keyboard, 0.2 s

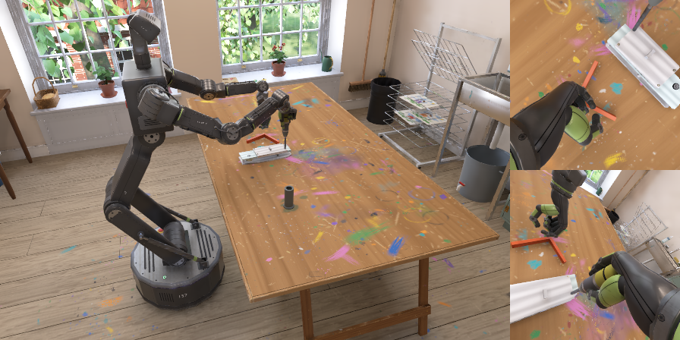R 123 800 1622, 1 100 6, 40 -6 91, 26, tips 14 28 123, 25 68 125, 6 71 125, -10 44 56, -22 42 51. L -18 897 1807, -61 73 -31, -77 -63 3, 3, tips 18 -34 106, 18 -60 108, 7 -44 74, -10 -40 66, -21 -39 60. Base. Camera 980, -2 55 84, 100 3 0

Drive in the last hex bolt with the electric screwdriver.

R> f1 x16 thumb 1 -1 0 L> x1
